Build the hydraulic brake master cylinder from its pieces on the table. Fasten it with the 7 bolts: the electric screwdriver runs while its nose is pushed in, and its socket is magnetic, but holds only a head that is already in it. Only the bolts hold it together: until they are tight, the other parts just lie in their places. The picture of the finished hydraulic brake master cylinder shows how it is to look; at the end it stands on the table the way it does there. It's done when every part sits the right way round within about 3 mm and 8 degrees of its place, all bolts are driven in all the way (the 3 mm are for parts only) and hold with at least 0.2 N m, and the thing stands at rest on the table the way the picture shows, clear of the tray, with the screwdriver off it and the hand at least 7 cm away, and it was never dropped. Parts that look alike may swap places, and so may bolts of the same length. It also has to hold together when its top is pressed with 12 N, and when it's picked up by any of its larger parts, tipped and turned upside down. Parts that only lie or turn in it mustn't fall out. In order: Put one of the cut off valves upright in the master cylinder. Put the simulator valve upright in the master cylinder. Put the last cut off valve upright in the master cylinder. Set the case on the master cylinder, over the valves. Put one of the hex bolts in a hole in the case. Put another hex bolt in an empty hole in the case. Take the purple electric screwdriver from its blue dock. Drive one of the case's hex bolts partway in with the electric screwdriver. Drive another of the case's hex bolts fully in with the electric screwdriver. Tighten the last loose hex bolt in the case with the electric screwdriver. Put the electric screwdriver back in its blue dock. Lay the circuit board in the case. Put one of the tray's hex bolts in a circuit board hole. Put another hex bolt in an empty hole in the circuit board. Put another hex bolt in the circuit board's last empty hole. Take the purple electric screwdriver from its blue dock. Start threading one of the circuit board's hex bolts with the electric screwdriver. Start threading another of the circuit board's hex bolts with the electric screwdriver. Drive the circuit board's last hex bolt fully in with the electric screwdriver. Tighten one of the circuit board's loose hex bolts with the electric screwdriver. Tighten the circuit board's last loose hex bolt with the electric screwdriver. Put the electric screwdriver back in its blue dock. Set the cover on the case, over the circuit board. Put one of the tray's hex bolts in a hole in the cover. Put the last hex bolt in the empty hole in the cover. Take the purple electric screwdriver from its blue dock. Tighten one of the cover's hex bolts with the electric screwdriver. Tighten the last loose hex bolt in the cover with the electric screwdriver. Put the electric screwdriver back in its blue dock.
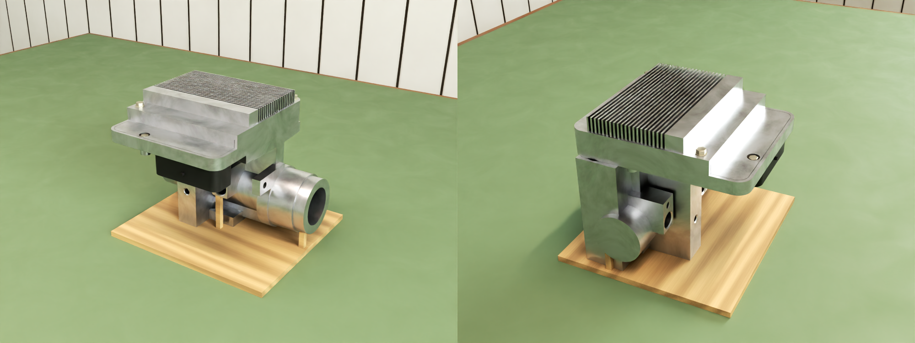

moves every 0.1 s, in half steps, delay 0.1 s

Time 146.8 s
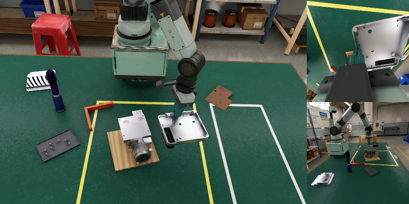C544 R529680420491600498527501404003e495562455

R398482511501500492500
R393488511501500492500
R396494515501500494500
R395498516500500496500
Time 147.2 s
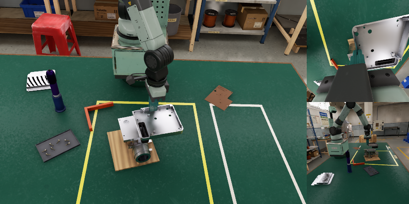C544 R506677423497600499527500404003e478555462

R393502516502500496500
R409508514
R426520510499500497500
R455526505
